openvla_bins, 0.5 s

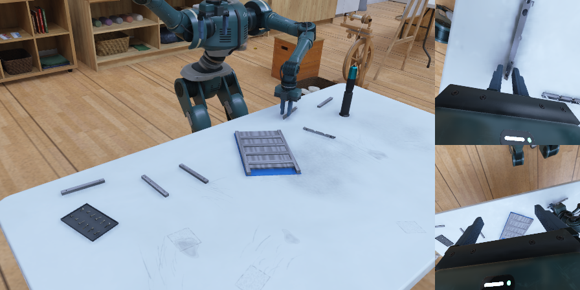R -17 -453 1640, -2 87 50, 78 -29 55, 110. L 310 -149 1841, -2 86 51, 83 29 -47, 21. Base. Camera 1575, 3 -86 -50

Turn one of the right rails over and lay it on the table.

128 128 128 128 128 128 255 128 128 128 128 128 128 0 128 128 128
